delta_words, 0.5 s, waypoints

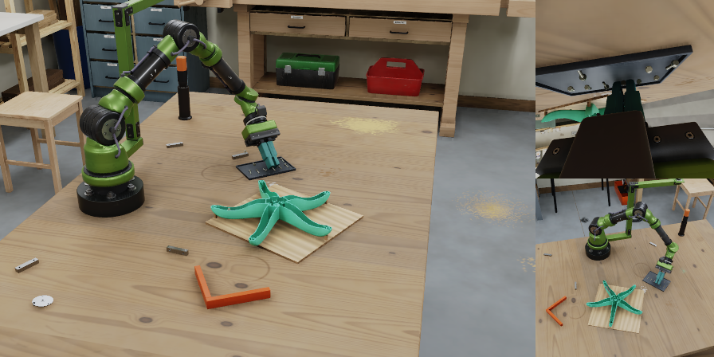R 9 788 1727, 35 71 -61, 87 0 50, 6. Camera 809, 0 44 90, 100 1 0

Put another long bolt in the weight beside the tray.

R left 7 up 29 away 4 tipaway 5 tipleft 3 close 6
